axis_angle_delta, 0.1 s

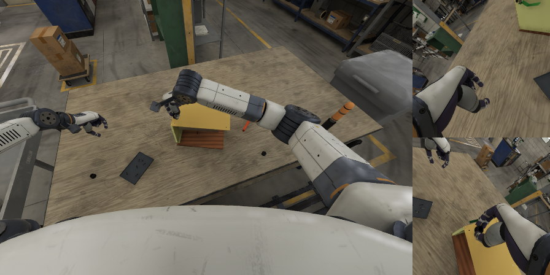R 526 130 246, -1 1 -100, 77 64 0, 13, tips 16 34 124, 23 61 125, 6 63 125, -10 43 56, -22 42 51. L 519 491 143, 1 0 -100, -94 34 -1, 19, tips 15 -23 124, 15 -71 125, 6 -43 74, -10 -40 66, -21 -39 59. Base. Head 0 58. Camera 119 0 717, 53 0 -85, 0 -100 0

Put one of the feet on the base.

right position: 0.0 0.0 -1.9; rotation: -0.34 -0.90 0.27 0.3; gripper: 0.0; thumb: -0.1 1.2 -0.4; index: -0.1 -0.3 -0.1; middle: 0.0 -0.9 -0.4; ring: 0.0 0.0 0.0; little: 0.1 -0.1 0.1
left position: 0.0 0.0 0.0; gripper: 2.0; thumb: 0.0 0.0 0.0; index: -0.1 0.0 0.0; middle: 0.0 0.0 0.0; ring: 0.0 0.0 0.0; little: 0.0 0.0 0.0
base: 0.0 0.0 0.0
